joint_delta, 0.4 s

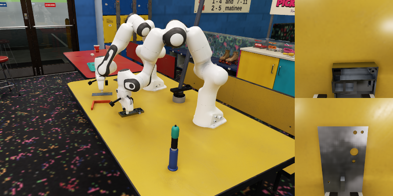R joints 51 33 -48 142 62 27 -30, 493 -410 37, 0 0 -100, -34 -94 0, 15. L joints 8 31 26 130 -29 25 56, 477 45 42, -1 -1 -100, -3 -100 1, 42. Camera 1015 1326 711, -45 -81 -39, -88 48 1

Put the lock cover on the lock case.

R478530529484546500471500
